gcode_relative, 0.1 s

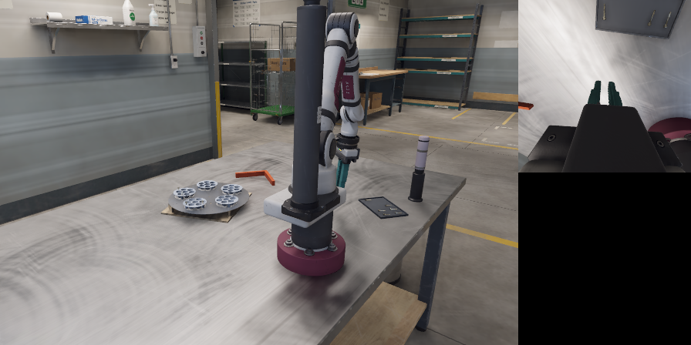R 91 -313 75, 10 -1 -99, -81 58 -8, 13. Camera -425 704 510, 61 -72 -33, -77 -64 -1

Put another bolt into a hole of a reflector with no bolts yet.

G91 G1 X-22.9 Y-5.5 Z-3.7 A0.4 B1.5 C-0.4 S13.0
